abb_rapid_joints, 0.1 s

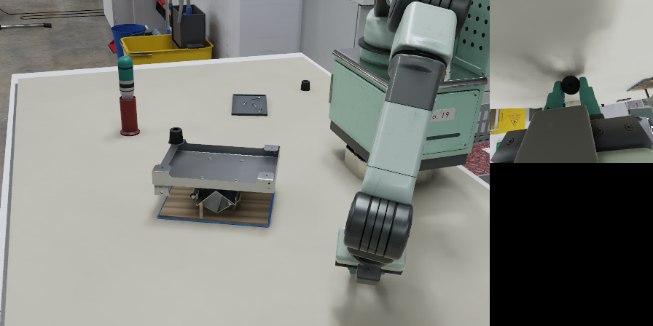R joints -63 78 -11 64 9 81 -8, 246 345 28, -33 -57 -75, 87 -50 0, 27. Camera 674 1009 591, -28 -85 -45, -95 31 2
MoveAbsJ [-63.4,77.5,-11.3,64.4,8.7,80.6,-8.1], vmax, fine, tool0;
g_MoveTo 26.8;

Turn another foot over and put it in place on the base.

MoveAbsJ [-63.0,79.3,-11.0,62.4,8.8,81.8,-8.2], vmax, fine, tool0;
g_MoveTo 41.8;
